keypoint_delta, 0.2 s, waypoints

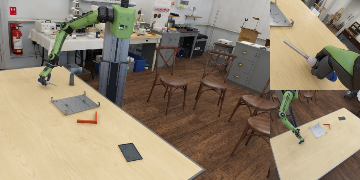R -614 860 1830, -1 100 6, -44 5 -90, 5, tips 15 38 122, 23 59 124, 9 57 122, -11 43 56. Base. Camera 1657, 6 40 91, 99 -15 0

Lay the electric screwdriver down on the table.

R504520498490501496494499504t501521492i499492497m497487492r500500500 B500500500
